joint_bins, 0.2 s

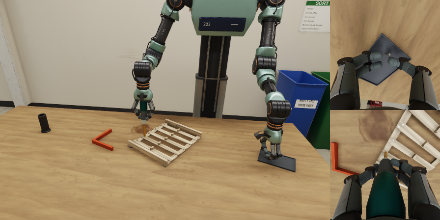R joints -3 23 100 23 -96 -88, 403 -357 131, 1 -2 -100, -4 100 -2, 21, tips 0 -19 145, 12 20 146, -12 18 145. L joints 17 -2 60 -5 -79 16, 486 227 20, -3 4 -100, -97 -25 2, 9, tips 0 14 130, 12 -12 131, -12 -13 131. Torso joints 864. Base. Camera 1306 -138 605, -90 -11 -43, -13 99 1

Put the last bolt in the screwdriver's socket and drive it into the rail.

128 128 128 128 128 128 13 128 128 128 128 128 128 128 128 128 128 129 128 131 130 93 19 128 128 128 128 128 128 128 128 128 128 128 128 128
